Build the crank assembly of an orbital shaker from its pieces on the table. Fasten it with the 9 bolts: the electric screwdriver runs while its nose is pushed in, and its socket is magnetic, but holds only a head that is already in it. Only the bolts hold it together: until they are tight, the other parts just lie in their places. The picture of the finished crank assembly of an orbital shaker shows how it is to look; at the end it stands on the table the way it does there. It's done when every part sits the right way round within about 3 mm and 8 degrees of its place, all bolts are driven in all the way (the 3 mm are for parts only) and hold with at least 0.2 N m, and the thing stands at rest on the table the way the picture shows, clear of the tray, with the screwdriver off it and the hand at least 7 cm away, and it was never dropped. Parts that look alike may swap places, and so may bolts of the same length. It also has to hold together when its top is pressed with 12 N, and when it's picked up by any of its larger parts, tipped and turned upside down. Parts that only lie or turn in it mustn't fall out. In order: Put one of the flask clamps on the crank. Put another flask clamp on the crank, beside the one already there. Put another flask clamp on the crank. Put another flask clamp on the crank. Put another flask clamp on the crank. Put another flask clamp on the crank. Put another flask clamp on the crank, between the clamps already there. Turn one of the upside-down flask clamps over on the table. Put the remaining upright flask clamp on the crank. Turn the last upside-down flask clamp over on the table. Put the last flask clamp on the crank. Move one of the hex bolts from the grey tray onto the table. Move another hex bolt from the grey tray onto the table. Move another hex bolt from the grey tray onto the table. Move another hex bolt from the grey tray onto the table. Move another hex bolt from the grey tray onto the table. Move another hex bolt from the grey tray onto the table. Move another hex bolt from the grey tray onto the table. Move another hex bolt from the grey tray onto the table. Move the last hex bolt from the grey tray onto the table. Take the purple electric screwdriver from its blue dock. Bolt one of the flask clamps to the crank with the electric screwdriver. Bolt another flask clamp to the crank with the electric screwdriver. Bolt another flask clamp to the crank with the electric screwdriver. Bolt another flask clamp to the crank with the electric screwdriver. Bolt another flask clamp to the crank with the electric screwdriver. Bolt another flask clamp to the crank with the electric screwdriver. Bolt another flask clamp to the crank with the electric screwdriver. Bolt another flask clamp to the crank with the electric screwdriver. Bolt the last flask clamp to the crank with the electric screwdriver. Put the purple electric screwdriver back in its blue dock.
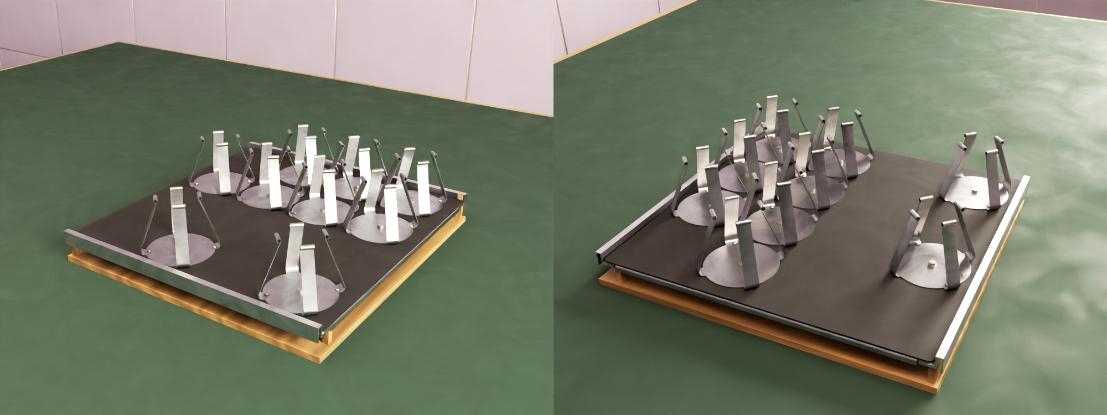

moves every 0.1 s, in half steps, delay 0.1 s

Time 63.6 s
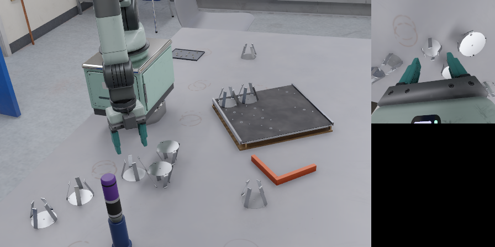C532 R450682512500600501593499537066e447543529

hold
hold
hold
hold
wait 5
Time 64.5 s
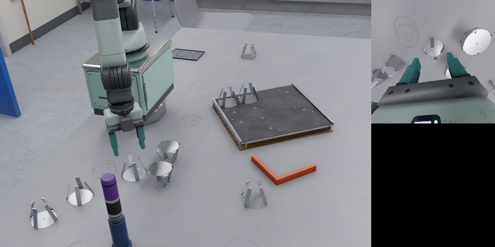C532 R449683511500600500594500535066e447544528

hold
R502506500500500500494
R502522500
R502534500
R502538500
R504534500500498500500
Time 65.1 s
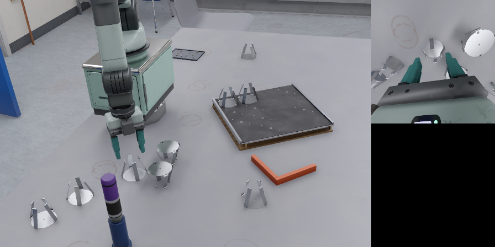C532 R449686511500600500594500535060e448547525

R502530498
R500520498
hold
hold
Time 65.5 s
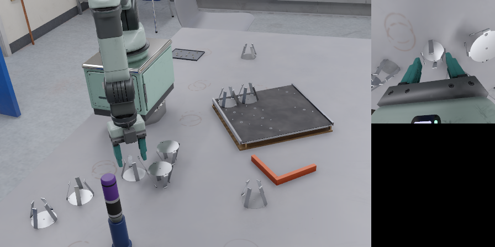C532 R450692511500600500593500536060e449553520

R500500500500500500460
R500500500500500500460
R500500500500500500460
hold
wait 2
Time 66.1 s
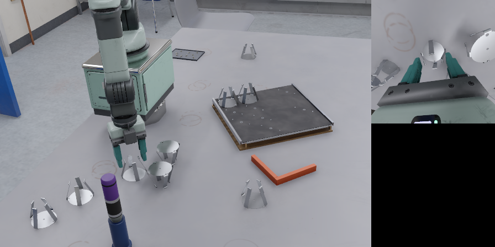C532 R450693511500600500593500536059e449553520

R500500500500500500460
R500500500500500500490
R500498500500500500490
R500486498500500500490
R500470498
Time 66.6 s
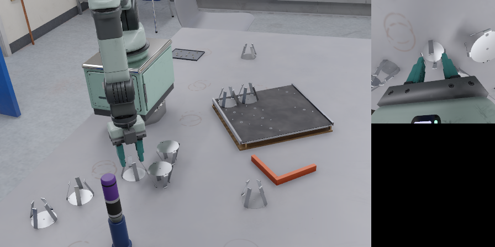C532 R450692511500600500593500536043e449552521

R500464498
R500468500
R500480500
hold
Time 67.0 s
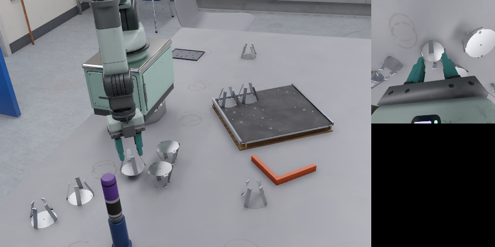C532 R450686511500600500593500536043e448547525

R500498500
hold
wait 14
R502494502
R502478502500498500500
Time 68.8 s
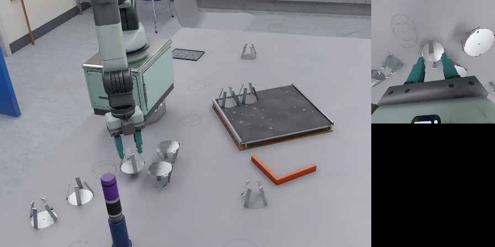C532 R450685511500600500593500536043e448546526

R510462505500490500500
R527448514500472500500
R546446525500452500500
R563460535500434500500
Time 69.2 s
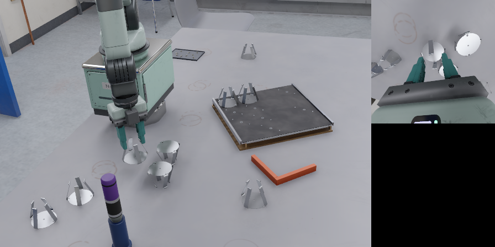C532 R453677513500600499588500548043e449540532

R573478542500422500500
R578492544502416502500
R579496542502416500500
R577498542500418500500
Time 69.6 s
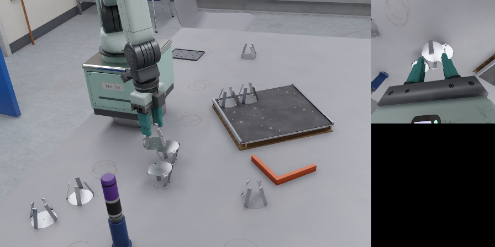C532 R468673521500600500550500587043e457535540

R579498542500416500500
R577500540500418500500
R577500540500418500500
R577498540500418498500
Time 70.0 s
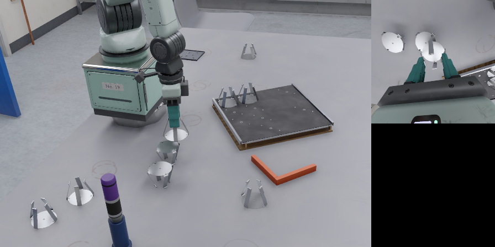C532 R484672530500600500493500600043e467535544

R577496542500418498500
R577498542502418500500
R577498542500418500500
R577498542500416500500
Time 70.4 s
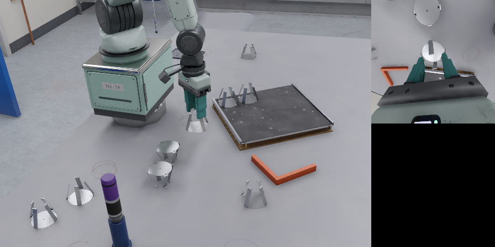C532 R500672538500600500439500579043e474536547

R576498544500418500500
R578498544502418500500
R578496544502418498500
R577496542500418498500
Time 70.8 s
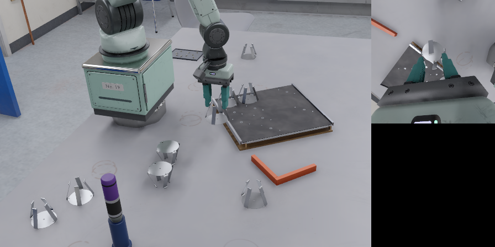C532 R518671549500600500403500524043e482539547

R575498540500418500500
R577500540500418500500e530536478
R577500540500418500500
R573500538500420498500
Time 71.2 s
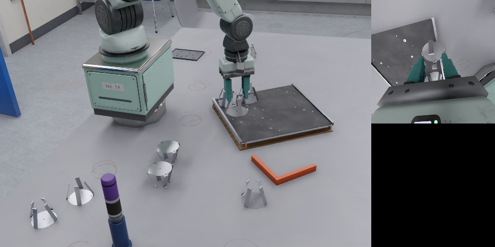C532 R533671557500600500406500467043e488546543

R573504538500418498500
R567512535500426500500
R557522532500438500500
R544534525500454500500
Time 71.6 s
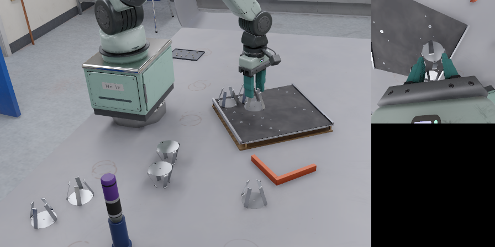C532 R547673565500600500436500423043e496555540

R529542516500470498500
R517542509500482498500
R508532503
R502516502
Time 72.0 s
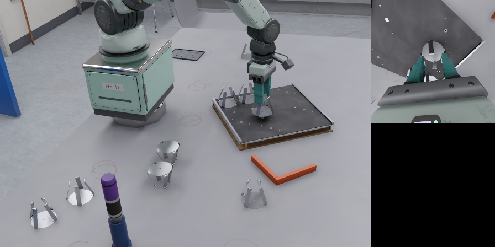C532 R551680567500600500448500415043e502561540

hold
hold
hold
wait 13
R500504500
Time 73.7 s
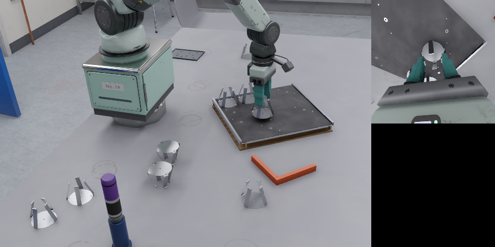C532 R551682567501600500448500415043e503562540

R502512498
R502518498
R500514500
R500510500
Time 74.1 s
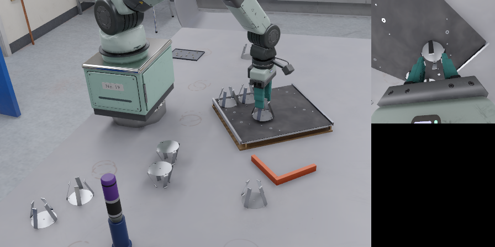C532 R551684567501600500448500415043e504564540

R500510500
R500508500
hold
hold
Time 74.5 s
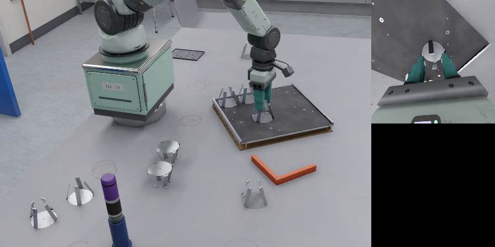C532 R551686567500600500448500415043e505565541

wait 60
R500502500502500500514
R500502500502500500511
R500502500500500500500
hold
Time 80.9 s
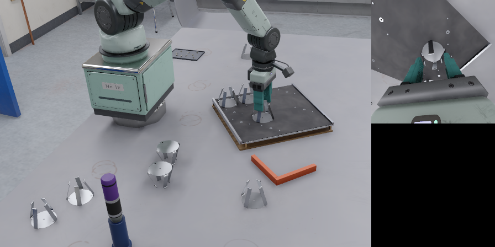C532 R551686567500600501448501415055e505565540

hold
R500488500
R500472498500502500512
R497466486500512500500
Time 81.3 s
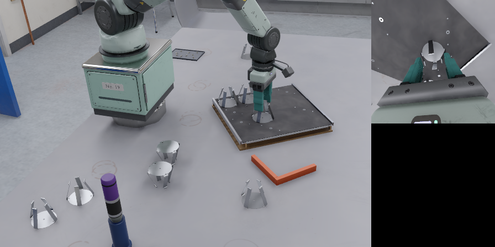C532 R551684567500600500448500415054e504564540

R494474472500528500500
R490486453500548500500
R489494439500566500500e475492482
R484498427500574500500
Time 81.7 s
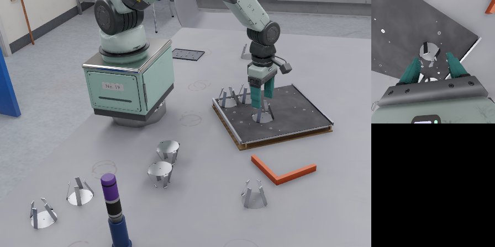C532 R550680562500600500433500426066e500560539

R480500423500578500500
R480500421500582500500
R484500425500582500500
R484502425500580500500
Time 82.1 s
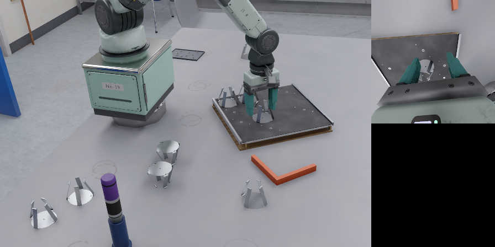C532 R546680544500600500402500480066e494558535

R482502425500580500500
R484502423500580500500
R484500421500580500500
R486500421500578500500
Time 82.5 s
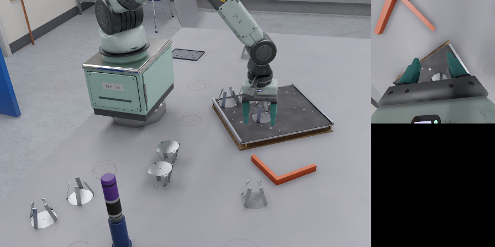C532 R543680530500600500405500530066e492558533

R484500419500580500500
R484500425500580500500
R484500425500580500500
R484500423500582500500
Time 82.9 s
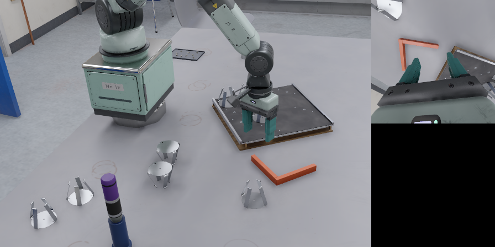C532 R540680514500600500436500577066e489559530

R482500419500582500500
R484500421500580500500
R486500421500578500500
R484500421500582500500
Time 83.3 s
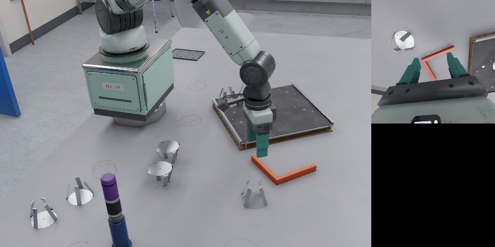C532 R537680496500600501495499600066e489564527

R484502423500580500500
R484506429498576500500
R487508435498570500500
R490512451500554500500
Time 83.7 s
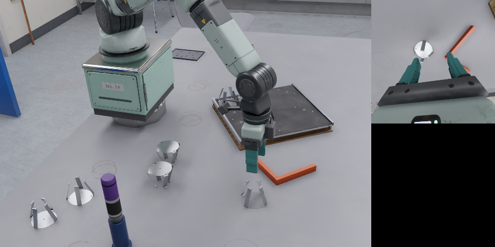C532 R534680483500600500544499590066e489568524

R494514468500534500500
R497512484500516500500
hold
R498502498
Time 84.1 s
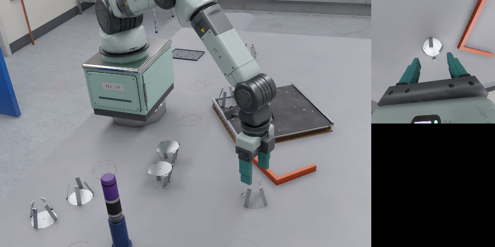C532 R533683475500600500567499574066e490573522

hold
hold
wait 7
R500504500500502500494
R500518502
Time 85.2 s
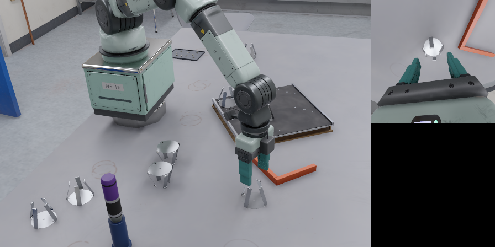C532 R532683475500600500567500574063e490573522

R500530502
R500536502
R498534500500502500500
R498528500
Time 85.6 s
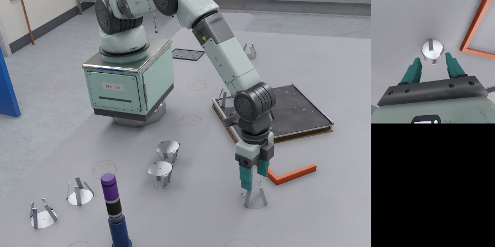C532 R532689475500600500568499574060e491576521

R500520500
hold
hold
R500500500500500500460
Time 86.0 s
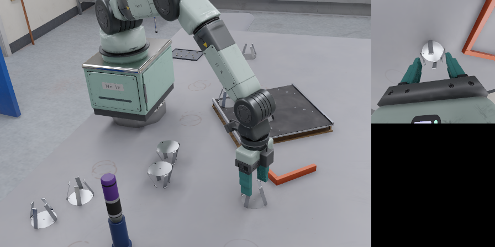C532 R532692475500600500568499573060e492579521

R500500500500500500460
R500500500500500500460
R500500500500500500460
R500500500500500500490
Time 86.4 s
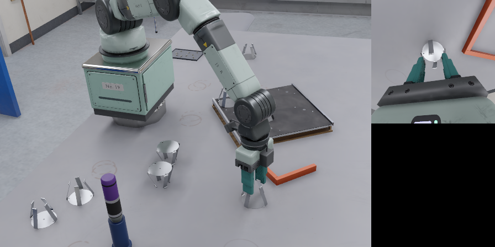C532 R532692475500600500568499573043e492579521

R500500500500500500490
R500500500500500500490
R500486500
R498470502
R498462500e488474503
R498468500
